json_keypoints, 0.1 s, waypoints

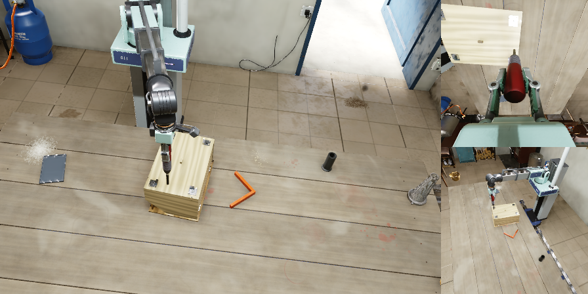R 776 258 364, 0 1 -100, 100 3 0, 31. Base. Camera 1569 442 1339, -66 -1 -75, -10 99 8
{"arm": {"points": [775.9, 256.7, 484.5, 750.5, 257.1, 364.4, 801.7, 258.7, 364.5]}, "base": [0.0, 0.0, 0.000]}

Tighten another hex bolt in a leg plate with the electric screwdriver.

{"arm": {"points": [781.8, 315.7, 489.4, 760.6, 316.6, 369.5, 802.1, 317.7, 369.4]}, "base": [0.1, -0.7, 0.000]}
